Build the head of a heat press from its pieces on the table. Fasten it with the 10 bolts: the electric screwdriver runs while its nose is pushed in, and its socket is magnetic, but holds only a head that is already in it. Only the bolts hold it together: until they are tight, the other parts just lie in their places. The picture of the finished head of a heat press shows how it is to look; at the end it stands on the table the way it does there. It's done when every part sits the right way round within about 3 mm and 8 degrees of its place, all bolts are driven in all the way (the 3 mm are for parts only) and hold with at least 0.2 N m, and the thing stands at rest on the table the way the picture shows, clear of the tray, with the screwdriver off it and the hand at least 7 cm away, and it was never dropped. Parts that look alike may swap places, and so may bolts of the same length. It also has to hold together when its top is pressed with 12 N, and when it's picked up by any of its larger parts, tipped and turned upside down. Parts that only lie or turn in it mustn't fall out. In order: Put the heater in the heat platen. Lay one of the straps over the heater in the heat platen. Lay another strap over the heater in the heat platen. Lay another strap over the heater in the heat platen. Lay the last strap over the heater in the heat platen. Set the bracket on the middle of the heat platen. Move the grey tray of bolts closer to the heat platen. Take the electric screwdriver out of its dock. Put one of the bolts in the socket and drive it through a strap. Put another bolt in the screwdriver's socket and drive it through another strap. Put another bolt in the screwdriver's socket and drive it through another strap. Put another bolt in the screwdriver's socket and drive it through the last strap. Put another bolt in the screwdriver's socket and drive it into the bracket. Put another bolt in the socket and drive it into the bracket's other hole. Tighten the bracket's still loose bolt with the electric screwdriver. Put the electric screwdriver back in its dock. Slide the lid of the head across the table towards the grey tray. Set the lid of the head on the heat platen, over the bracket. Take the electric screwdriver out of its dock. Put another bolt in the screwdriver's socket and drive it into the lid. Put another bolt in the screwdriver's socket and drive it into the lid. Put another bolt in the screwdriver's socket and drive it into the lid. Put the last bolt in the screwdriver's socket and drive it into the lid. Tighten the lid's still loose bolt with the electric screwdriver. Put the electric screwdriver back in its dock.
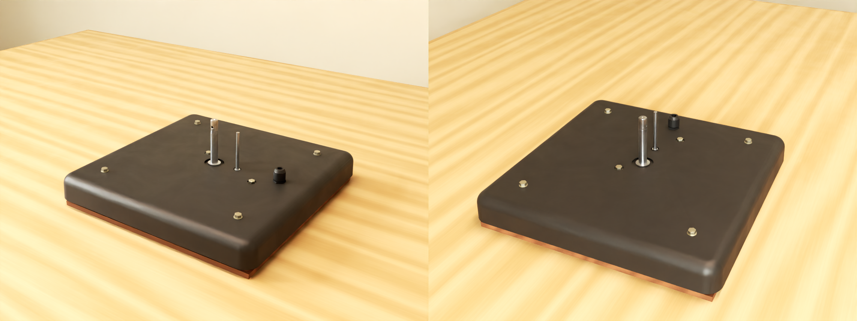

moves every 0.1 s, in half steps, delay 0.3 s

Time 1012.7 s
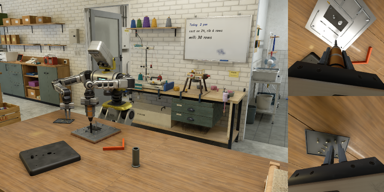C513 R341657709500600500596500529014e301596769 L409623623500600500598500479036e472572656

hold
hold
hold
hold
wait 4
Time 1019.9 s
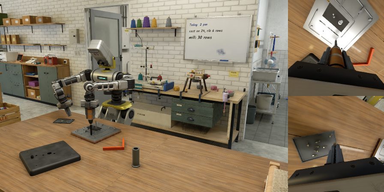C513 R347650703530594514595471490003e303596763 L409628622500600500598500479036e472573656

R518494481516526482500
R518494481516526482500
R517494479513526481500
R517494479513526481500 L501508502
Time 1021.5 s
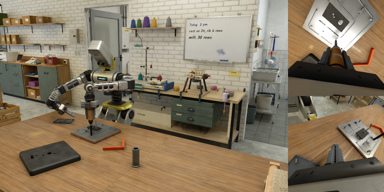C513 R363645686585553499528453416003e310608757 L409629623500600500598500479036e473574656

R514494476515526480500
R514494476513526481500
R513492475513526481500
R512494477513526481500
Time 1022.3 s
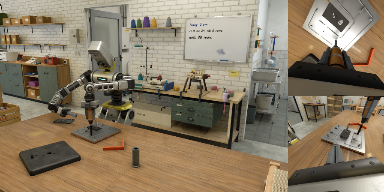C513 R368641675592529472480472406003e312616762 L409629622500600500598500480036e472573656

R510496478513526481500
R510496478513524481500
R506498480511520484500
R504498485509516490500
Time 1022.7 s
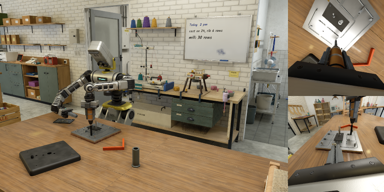C513 R371640670589520459461485409003e313620764 L409629622500600500598500480036e472573656

hold
R501500497
hold
hold
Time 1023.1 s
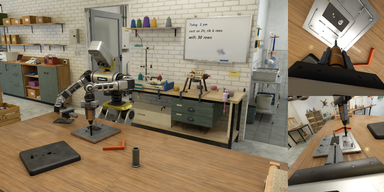C513 R372639666583514446446498416003e314623766 L409629622500600500598500480036e472573656

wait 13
L501496502
L499482503
L496466506
L490446513
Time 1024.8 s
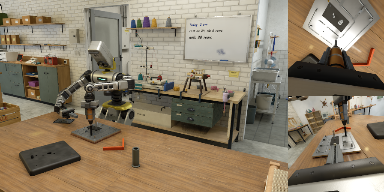C513 R372639666583514446445499416003e314623766 L409628622500600500598500479036e472573656

L473448534
L453458556
L442462572e468476501
L442460576
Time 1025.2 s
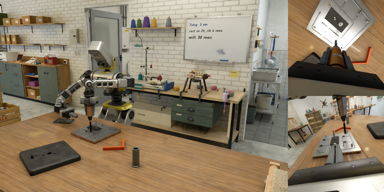C513 R372639666583514446445499416003e314623766 L407621625500600500598500480036e472571656

L443460573
L441462570
L440462568
L439462569e444472512
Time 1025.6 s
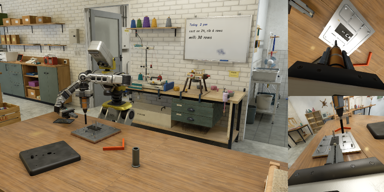C513 R372639666583514446445499416003e314623766 L394612640500600500598500479036e465566656

L440462568
L443464569
L455470557
L468480542
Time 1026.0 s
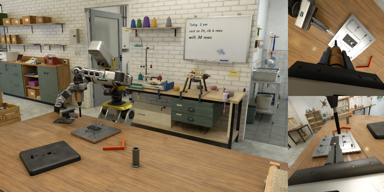C513 R372639666583514446445499416003e314622766 L381604656501600500598500479036e454561658

L482488523
hold
hold
hold
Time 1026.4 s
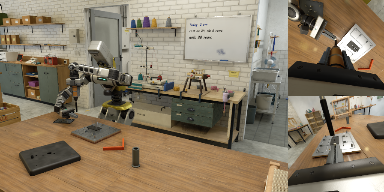C513 R372639666583514446445499416003e314622766 L372599667500600500598500479036e443557662

hold
hold
hold
hold
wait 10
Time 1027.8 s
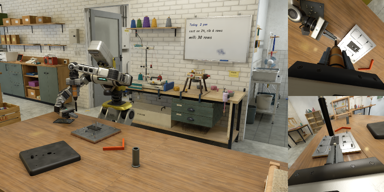C513 R372639666583514446445499416003e314622766 L372598667500600500598500479036e442557662

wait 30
L500500500
L500510500
L500522500e502504499
L499526498
L499520498
L499514498
L500508500
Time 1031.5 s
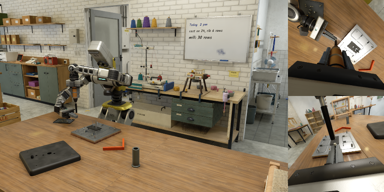C513 R372639666583514446445499416003e314623766 L372602667500600500598500479036e442558662

L500506500
L500504500
L500506500
R500496500499500498500 L500508500
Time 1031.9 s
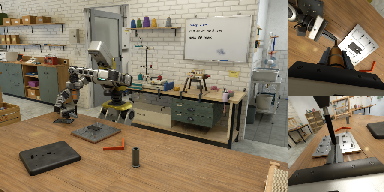C513 R372639666583514446445499416003e314623766 L371605667500600500598500479036e443559661

L502510499
L502510499
hold
hold
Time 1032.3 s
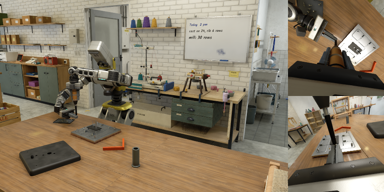C513 R372640666583514446445499416003e314623766 L371606667500600500598500479036e443560661

hold
hold
hold
hold
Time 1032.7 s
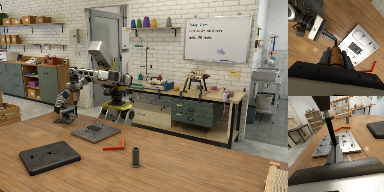C513 R372639666583514446445499416003e314623766 L372607667500600500598500480036e443560661

hold
hold
hold
hold
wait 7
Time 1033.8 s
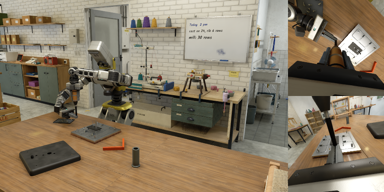C513 R372639666583514446445499416002e314623766 L372607667500600500598500479036e443560661

hold
hold
hold
hold
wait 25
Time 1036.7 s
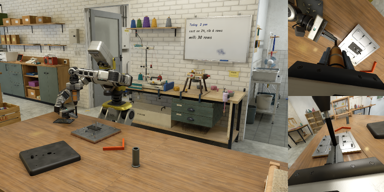C513 R372639666583514446445499416002e314623766 L372607667500600500598500479036e443560661

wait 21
R501498502500500500515 L501502502
R501498502500500500512 L501498502
L499494503
L500490500
L500492500
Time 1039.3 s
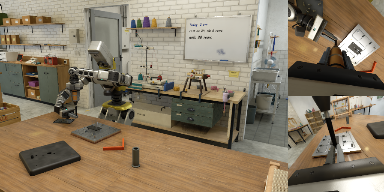C513 R372639666583514446445499416007e314623766 L372607667500600500598500479036e443560661

L500494500
L500486500
L501470502
R493500505 L517470499
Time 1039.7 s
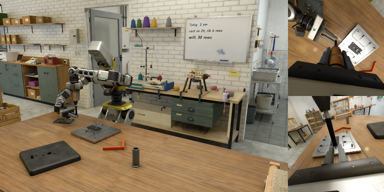C513 R372639666583514446445499416014e314623767 L372606667500600500598500479036e443560661

R478498514e489490514 L548488490
R468496523495498504500 L573508483
R466496528485492511500 L588522481
R472500526479488516500 L592528481e593516487
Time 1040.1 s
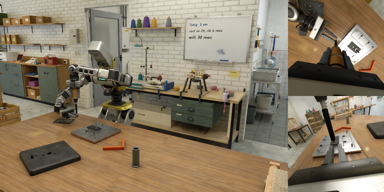C513 R372639666583514446445499416014e314623767 L372602667500600500598500479036e444558661

R481502517476486519500 L594528480
R490502513476486519500 L594528480
R496502511474484520500 L596528479
R495502509475484522500 L596526479
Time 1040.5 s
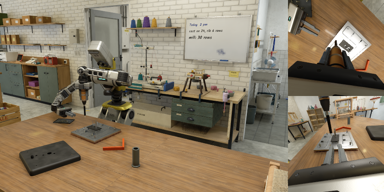C513 R365638672584515449450487414014e311621771 L391606663500600500598500479036e463561657

R493500510475486522500 L597528481
R491502510474486520500 L595528482
R492502512474484520500 L589526484
R494502511475484522500 L569528489
